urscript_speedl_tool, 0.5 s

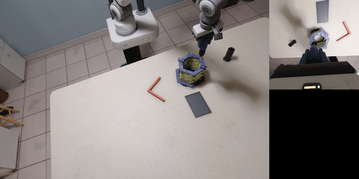R 227 602 585, 7 99 14, -96 10 -25, 34. Base. Camera 937, -15 85 51, 98 17 0

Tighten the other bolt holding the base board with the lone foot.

speedl(in_tool([-0.087, -0.082, 0.031, -0.17, 0.28, 0.02]), a=5)
rq_move(209)
set_base([0.000, 0.000, 0.000])
